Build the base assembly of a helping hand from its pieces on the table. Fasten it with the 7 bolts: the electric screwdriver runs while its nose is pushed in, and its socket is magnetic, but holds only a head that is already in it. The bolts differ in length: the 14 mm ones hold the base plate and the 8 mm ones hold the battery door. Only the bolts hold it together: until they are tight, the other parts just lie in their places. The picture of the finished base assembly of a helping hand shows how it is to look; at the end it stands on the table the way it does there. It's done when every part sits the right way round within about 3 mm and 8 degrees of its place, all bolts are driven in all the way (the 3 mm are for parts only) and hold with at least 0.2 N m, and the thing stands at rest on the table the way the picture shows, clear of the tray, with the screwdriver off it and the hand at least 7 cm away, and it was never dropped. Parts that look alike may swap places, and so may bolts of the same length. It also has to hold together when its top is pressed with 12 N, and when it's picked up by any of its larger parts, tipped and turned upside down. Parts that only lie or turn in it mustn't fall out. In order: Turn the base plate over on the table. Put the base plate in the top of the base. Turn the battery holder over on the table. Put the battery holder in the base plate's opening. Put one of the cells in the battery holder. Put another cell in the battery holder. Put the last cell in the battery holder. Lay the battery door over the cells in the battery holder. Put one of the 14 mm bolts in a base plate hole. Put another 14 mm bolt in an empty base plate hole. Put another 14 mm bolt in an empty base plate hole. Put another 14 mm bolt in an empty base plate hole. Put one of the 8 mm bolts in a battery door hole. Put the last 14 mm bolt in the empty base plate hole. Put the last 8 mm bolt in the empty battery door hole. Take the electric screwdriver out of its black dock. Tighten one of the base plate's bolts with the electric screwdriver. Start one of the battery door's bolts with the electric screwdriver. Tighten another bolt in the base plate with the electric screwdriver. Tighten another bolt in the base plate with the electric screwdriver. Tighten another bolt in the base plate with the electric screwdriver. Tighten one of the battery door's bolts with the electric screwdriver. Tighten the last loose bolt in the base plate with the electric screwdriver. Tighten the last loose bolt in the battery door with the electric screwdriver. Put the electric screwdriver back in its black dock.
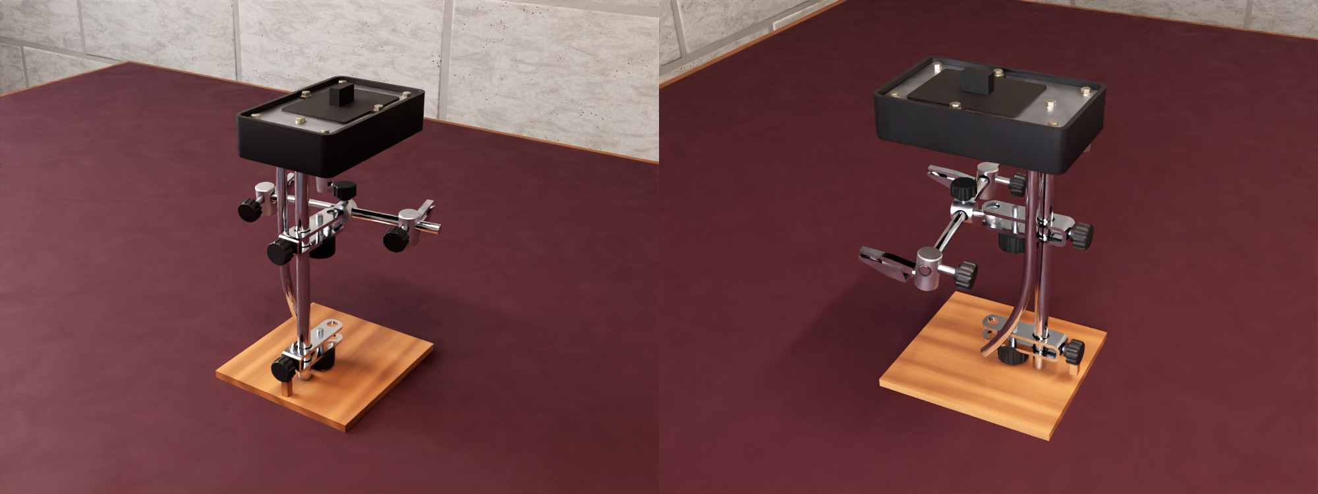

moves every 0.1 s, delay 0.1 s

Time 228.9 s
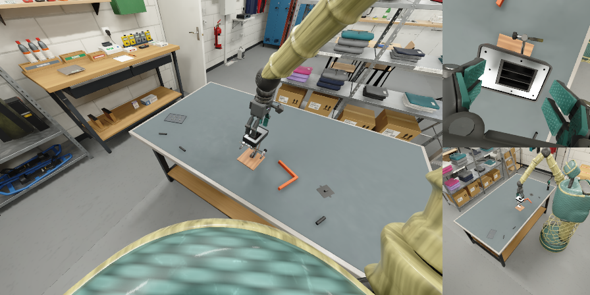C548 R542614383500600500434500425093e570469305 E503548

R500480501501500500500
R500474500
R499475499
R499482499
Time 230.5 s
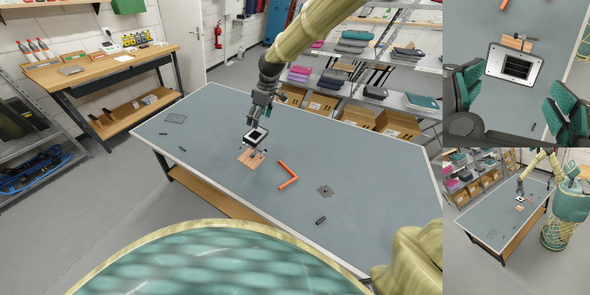C548 R542601383500600501434501425093e571464297 E503548

R480500504500497500500 B500500529
R477500505500496500500 B500500538
R476500505500496500500 B500500546
R477499504500496500500 B500500554
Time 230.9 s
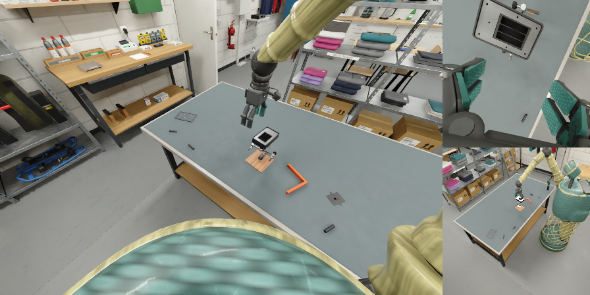C548 R533601385500600501438500422093e565465302 E503548

R478500503500496500500 B500500561
R480500503500497500500 B500500566
R482500503500497500500 B500500572
R485499502500497500500 B500500576
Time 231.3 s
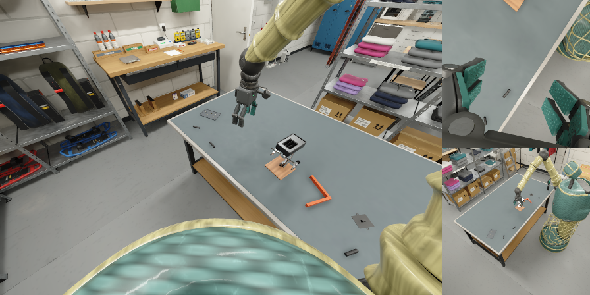C548 R525601387500600500441500419093e563466302 E503548

R487500501 B500500578
R490500501501499500500 B500500580
R493499500501499500500 B500500580
R496499500500499500500 B500500580
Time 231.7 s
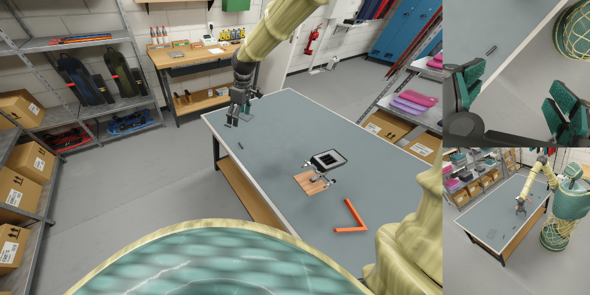C548 R520601387500600500444500417093e560467303 E503548

R500500500 B500500577
R503500499 B500500575
R505499499500501500500 B500500571
R508499499500502500500 B500500565
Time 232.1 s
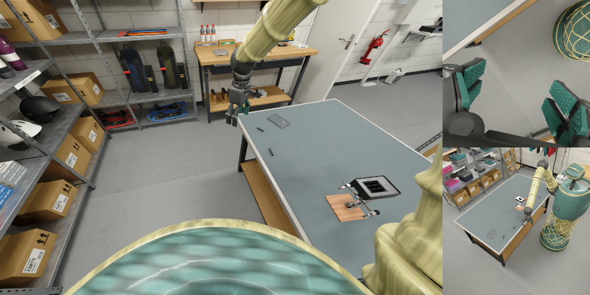C548 R519601387500600500444500417093e560467303 E503548

R512500498501502500500 B500500560
R515500497501502500500 B500500553
R517499497500503500500 B500500544
R519499497500503500500 B500500536
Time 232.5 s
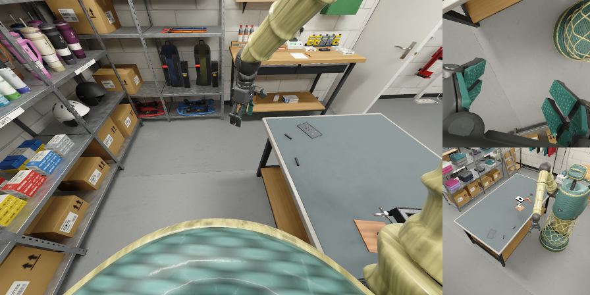C548 R524601387500600501442501419093e562466302 E503548

R521500496500504500500 B500500528
R522500496500504500500 B500500518
R523500495500504500500 B500500508
R524500494500504500500 B502500502
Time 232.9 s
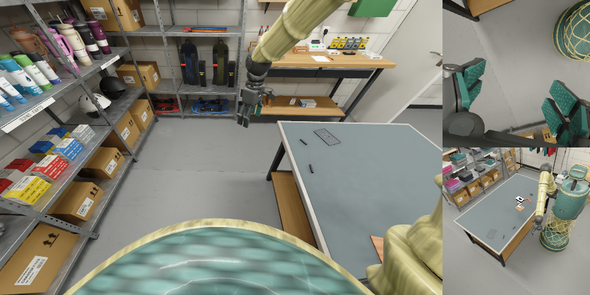C548 R533601385501600501438501422093e567465300 E503548

R520499495500503500500 B509500500
R512500498500502500500 B517500500
R506502501 B524500500
R503502501499501500500 B531500500
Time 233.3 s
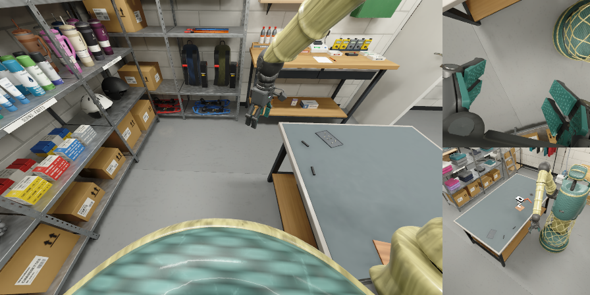C548 R542601383500600501434501425093e571464299 E503548

R501500500 B538500500
R499500501 B545500501
B551500501
R498501502 B556500502
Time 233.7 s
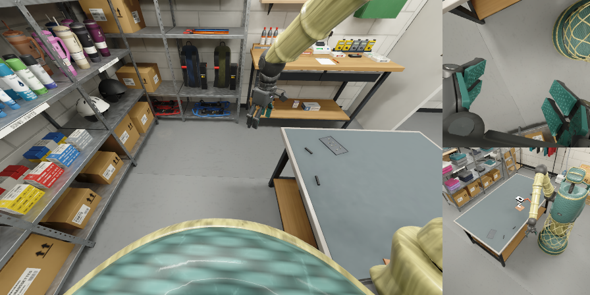C548 R542601384500600501433501425093e571464298 E503548

R499501500 B560500502
R499500500500499500500 B565500502
R499501501 B567500502
B567500502
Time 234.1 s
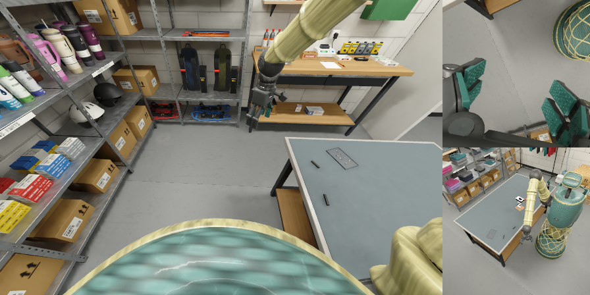C548 R542601384500600501434501425093e571464298 E503548

B569500502
B569500502
B568500502
B565500503
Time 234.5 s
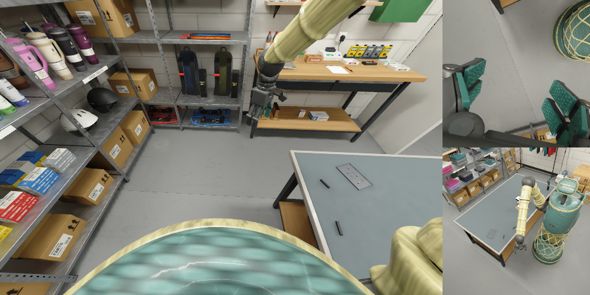C548 R542601383500600501434501425093e571464298 E503548

B563500502
B558500502
B553500502
B549500502
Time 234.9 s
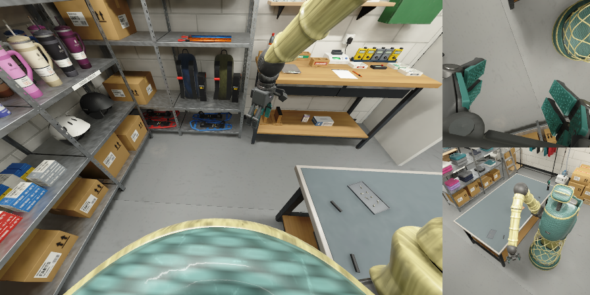C548 R542601383500600500434500425093e571464297 E503548

B542500501
B536500501
R501499498 B528500501
B520500501
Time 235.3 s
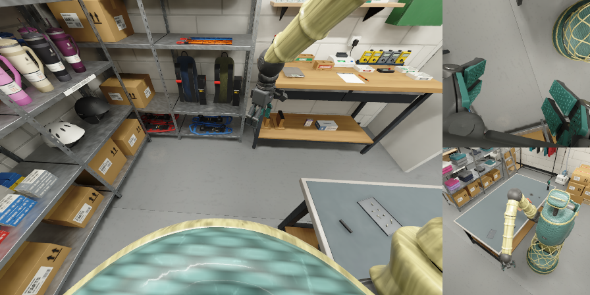C548 R542601383500600500434500425093e571464297 E503548

B513500500
R501498498
R502499498500501500500 B501500495
R507499497500502500500 B500500487
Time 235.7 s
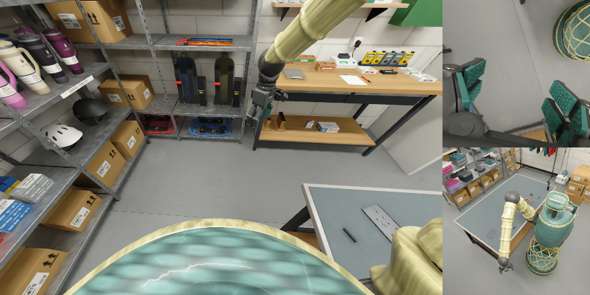C548 R542601383500600500434500425093e572464297 E503548

R515500496500503500500 B499500477
R521500494500504500500 B499500467
R523499492501504500500 B500500459
R522499493501503500500 B500500452
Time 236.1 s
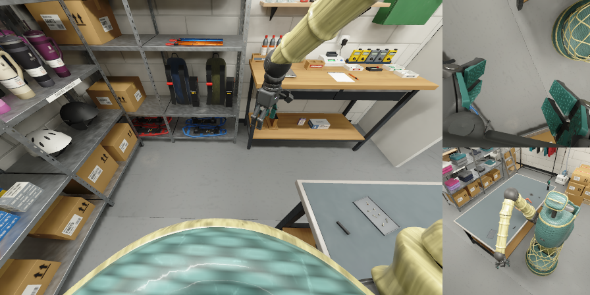C548 R549601381500600500430500429093e576463293 E503548

R520500494500503500500 B499500444
R519500493500504500500 B499500437
R518499493500504500500 B500500432
R515499494 B500500428
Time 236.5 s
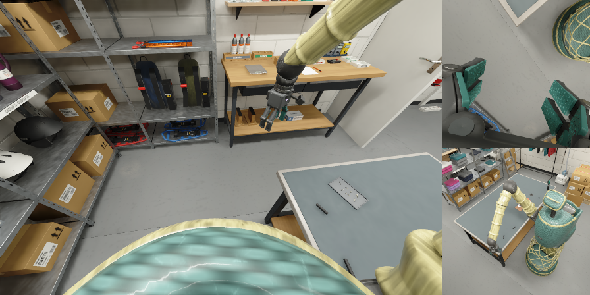C548 R557601378500600501427500432093e579462292 E503548

R512500495500502499500 B500500423
R511499495500502499500 B500500421
R508499496500501500500 B500500421
R504500498500501500500 B500500419
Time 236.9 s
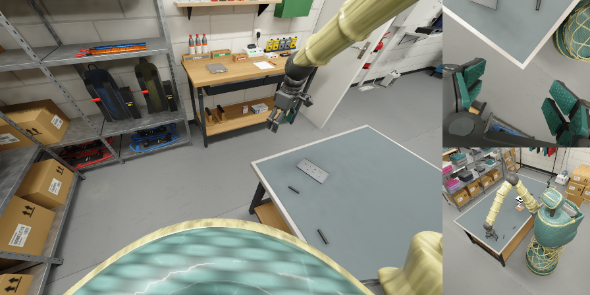C548 R563601376500600501424500435093e581462289 E503548

R502500499 B500500421
R499499500 B500500424
R495499501 B500500427
R493500502500499500500 B500500430
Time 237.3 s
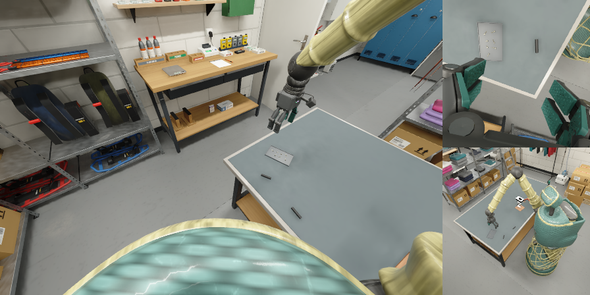C548 R565601376500600500424500435093e582462289 E503548

R491500503500498500500 B500500436
R487500505500497500500 B500500444
R484500506500497499500 B500500450
R482500506500497499500 B500500458
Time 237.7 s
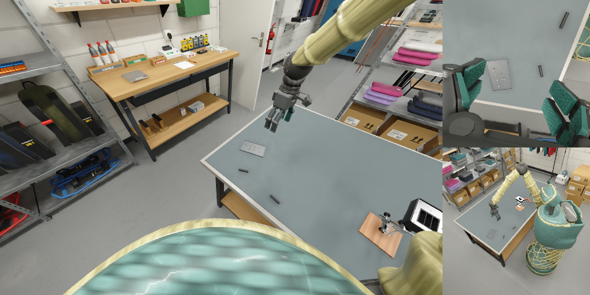C548 R561601377500600500426500433093e580462291 E503548

R480499506500497500500 B500500467
R479499507500497500500 B500500476
R478500508500496500500 B500500486
R475501508500496500500
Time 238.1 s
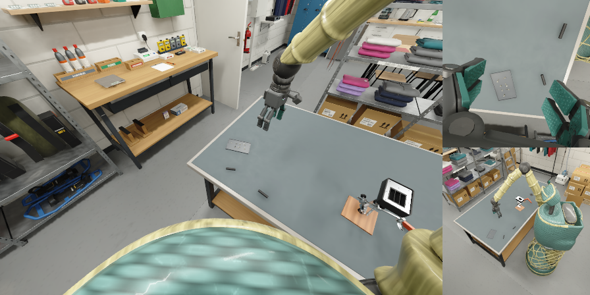C548 R552601380500600500429501430093e576463294 E503548

R477500506500496500500
R482499504500497500500
R491499502
R496500501
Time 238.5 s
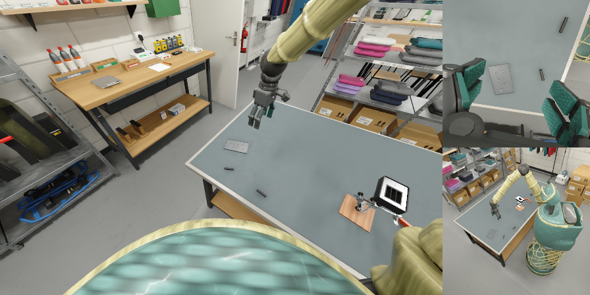C548 R543601383501600500433501426093e571464297 E503548

hold
hold
hold
R500500499500499500500
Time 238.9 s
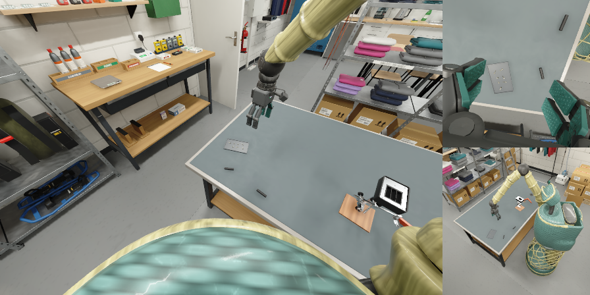C548 R542601383500600500433500426093e571464297 E503548

R500500500
R500500500500500500500
hold
hold
hold
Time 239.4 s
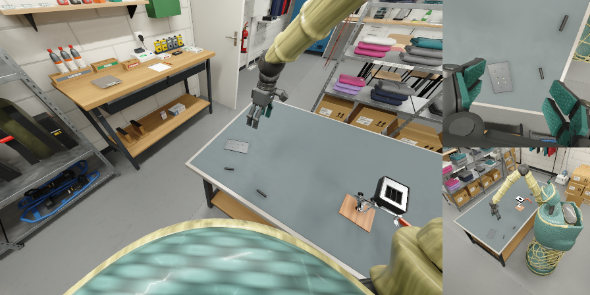C548 R542601383500600500434500425093e571464297 E503548

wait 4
E498500
E481501
E452502
E419504
E395505
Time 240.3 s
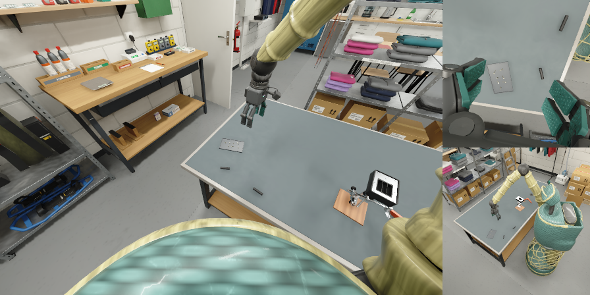C548 R524601387500600500443500418093e563464305 E497548

E387505
E400505
E429503
hold
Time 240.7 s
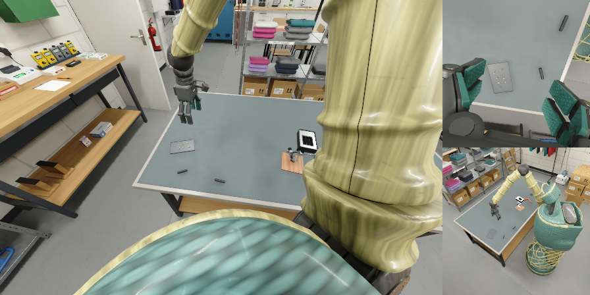C549 R453601382500600500485500401093e523464325 E470549

hold
hold
hold
hold
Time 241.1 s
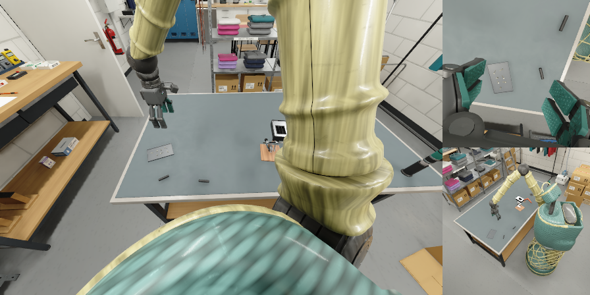C550 R439601377500600500494500400093e515464327 E465549

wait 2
R499500499500499500500
R497504497500495501500
R495508494500490502504
R493512489499483503500
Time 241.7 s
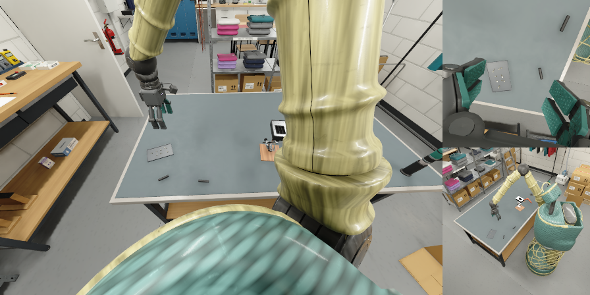C550 R438602376499600500499500400094e515464328 E465549

R492515486499477504500
R492517484499474504497
R492518482499473505500
R492518483498474505500
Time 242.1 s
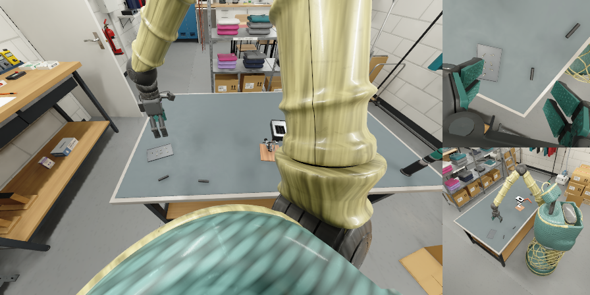C550 R434610369493600497539500408094e520469338 E465549

R494518483498474504500
R496518484497473504500
R495518484497473504500
R495518485496473503500
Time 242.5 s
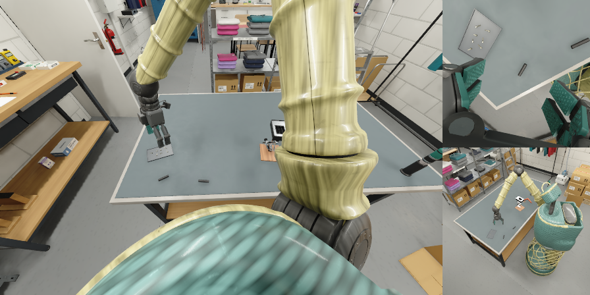C550 R432617362490599491569500427095e523476348 E465549

R495519485496474502505
R494520486496474503500
R495520486496473502500
R496519487496474502500
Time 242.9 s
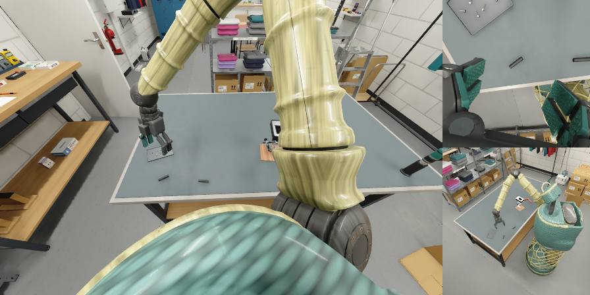C550 R430625356492598482592500461095e525488361 E465549

R496519488495474501500
R497518488495473501497
R497518489495473500500
R498518489495474499500
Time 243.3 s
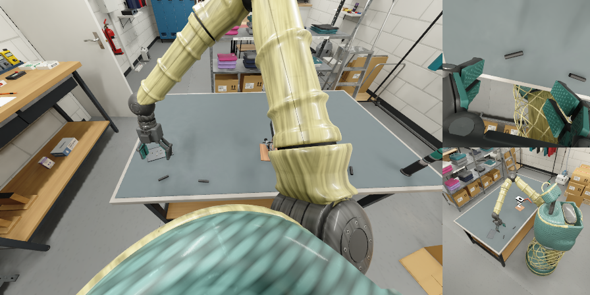C550 R429634351500596474600500502097e523501371 E465549

R498518490496474499500
R497518491496474499500
R497518491496474499500
R497518492496473498505
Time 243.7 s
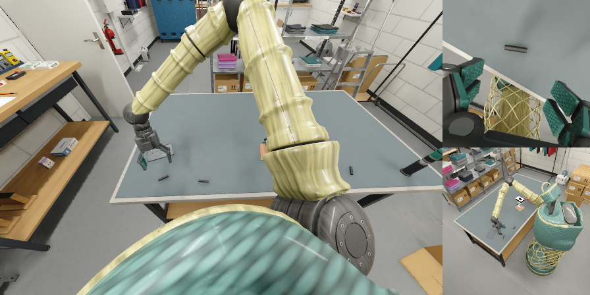C550 R427643346515594470589500546097e513516378 E465549

R497518492496473497500
R497519493497473497500e474523503
R497519493497474497497
R495519495498474497500
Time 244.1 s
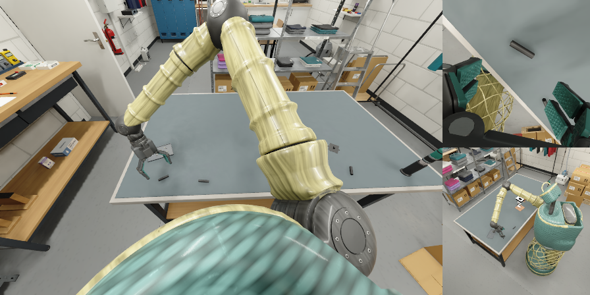C550 R426651343531592475563500578099e502526379 E465549

R494519495498474497500
R493520494498474496500
R495520495499477496500
R497520497500484498500
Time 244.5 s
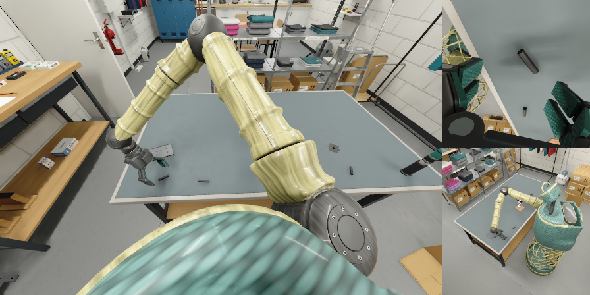C550 R424659341543589485532500595099e491532377 E465549

R500518498500491499500
R501511500
hold
hold
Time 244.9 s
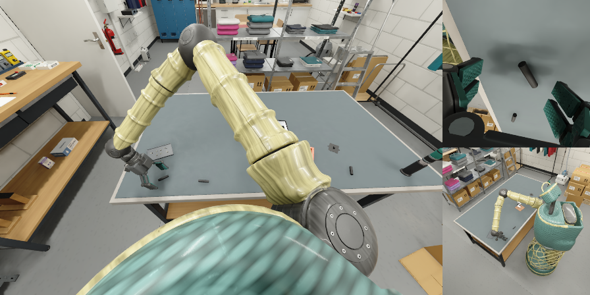C550 R424665341546588490521500598099e484536375 E465549

hold
hold
hold
hold
R500500499
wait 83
R500500501500501501503
R499500502501503502503
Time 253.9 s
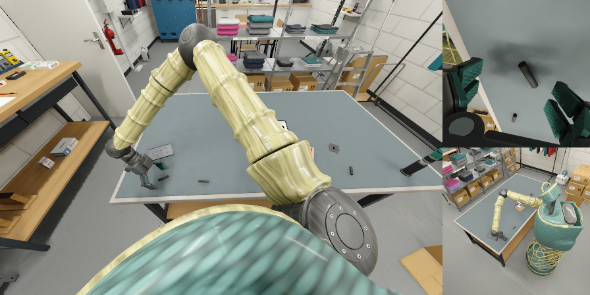C550 R423665341546588490521500598099e484536375 E465549

R499500503501507504494
R499500504502511506500
R500500506503513508489
R499499506503515509500
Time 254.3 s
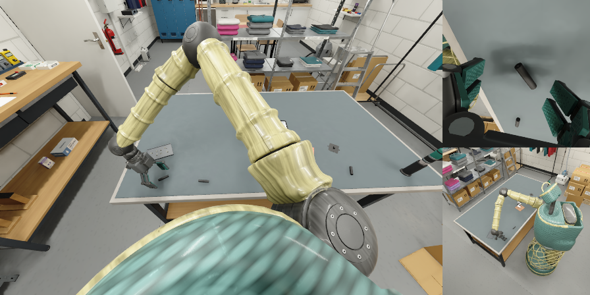C550 R423665342539591487531500595094e488535377 E465549

R499499506504515508497
R499500505504515508500
R499500506505515508497
R500500506505515508500
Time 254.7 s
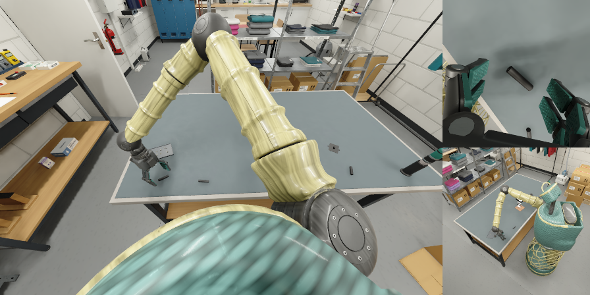C550 R423665345525596486552500586087e495530379 E465549

R500500505505515507496
R500500504506515507500
R499500504507516507497
R500500504507516506500
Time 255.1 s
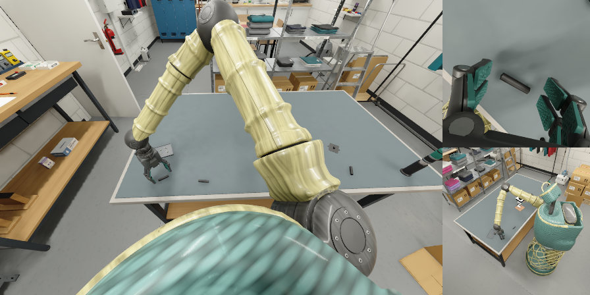C550 R423665347511599490570500571079e498524377 E465549

R500501503506514505500
R500502503506511504497
R500504502505508503500
R500507501
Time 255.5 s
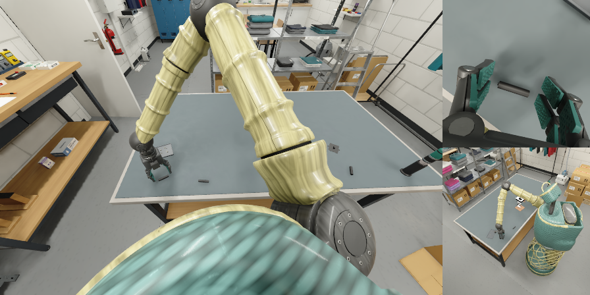C550 R423666349501600499585500553072e494514370 E465549

R500506500501502500500
R500503501500501500500
hold
hold
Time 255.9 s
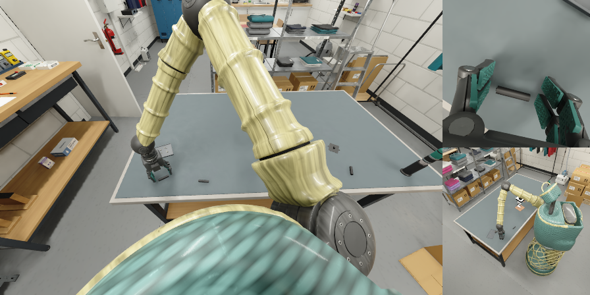C550 R423668349500600500586500551072e492515369 E465549

hold
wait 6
R500500499500500500477
hold
R500500500
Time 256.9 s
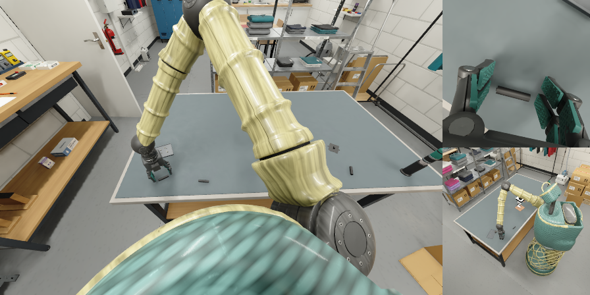C550 R423668349500600500586500551053e492515370 E465549

hold
hold
R500500500500500500496
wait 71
R500499500
R500494500
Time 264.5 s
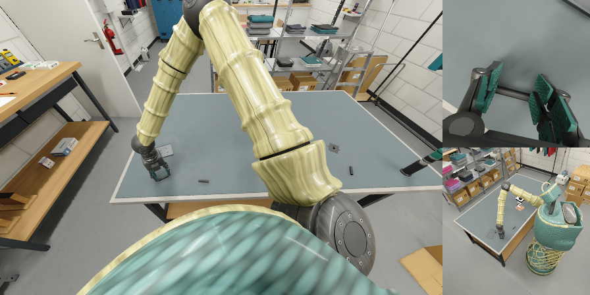C550 R423668349500600500586500551052e492515370 E465549

R501486500
R501475500
R500466500
R500460499
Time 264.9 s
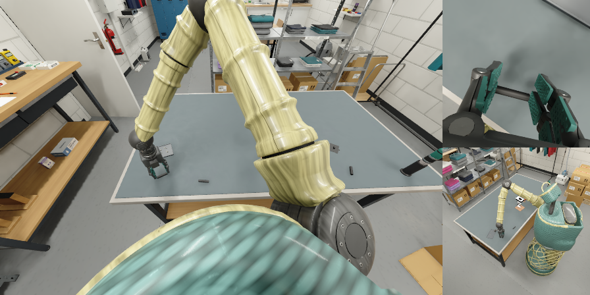C550 R423660349500600500586500551052e496511369 E465549

R500456499e525479496
R500454500
R501453501e528480495
R500451500
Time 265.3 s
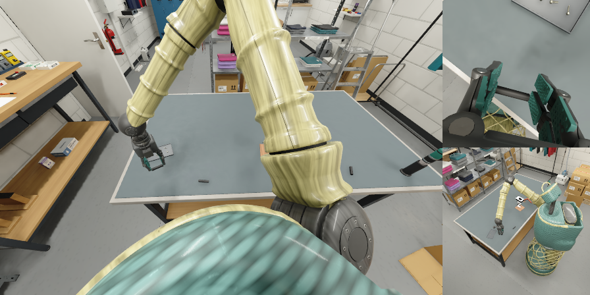C550 R423641349500600500586500551052e507501367 E465549

R499451499e526481493
R499451499
R500451499
R500454499e521485492
